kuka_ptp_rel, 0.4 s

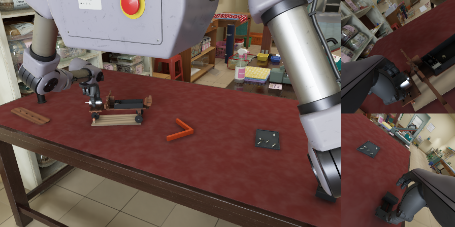R joints -24 31 105 16 -44 22, 361 -432 868, 0 0 -100, 99 -12 0, 74, tips 15 2 124, 25 91 126, 5 92 125, -11 40 66, -27 37 59. L joints 1 32 76 16 -45 29, 460 552 858, -1 -2 -100, -88 -47 2, 35, tips 15 -22 124, 23 -72 126, 5 -72 125, -12 -43 56, -28 -40 51. Torso joints 593. Base. Camera -502 -326 1391, 81 40 -43, 44 -90 -1

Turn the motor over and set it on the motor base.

R: GRIP(74.1)
L: PTP_REL {A1 0.50, A2 -0.51, A3 -1.62, A4 0.17, A5 1.47, A6 -0.92}
L: GRIP(19.7)
